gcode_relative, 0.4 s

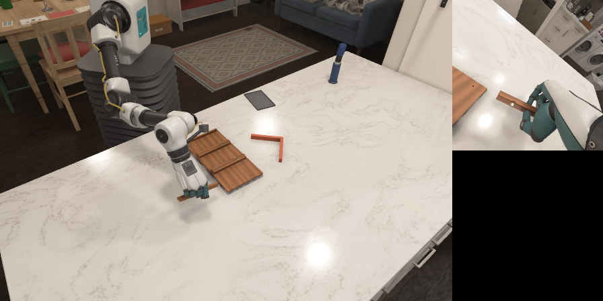R 522 -624 74, -5 9 -99, 77 -64 -10, 4, tips 17 33 106, 18 60 108, 7 45 63, -10 43 56, -22 41 51. Base. Camera 778 -1221 832, -20 72 -67, 97 25 -1

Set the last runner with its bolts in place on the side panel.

G91 G1 X1.9 Y0.7 Z-0.7 A0.0 B0.1 C0.0 S0.0
M100 (base) 20.5 25.9 0.2
